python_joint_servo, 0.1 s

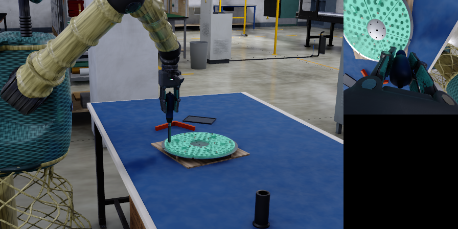R joints 137 28 50 121 -58 -61 -29, 586 -47 183, 0 1 -100, -99 -15 0, 34. Torso joints 513. Base. Camera 370 -1765 646, 12 95 -27, 99 -13 0
arm.servo_j([2.387, 0.492, 0.878, 2.115, -1.015, -1.061, -0.503])
arm.gripper.move(0.034)
torso.move(0.513)
base.move(0.000, 0.000, 0.000)

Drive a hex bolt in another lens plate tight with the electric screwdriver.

arm.gripper.move(0.024)
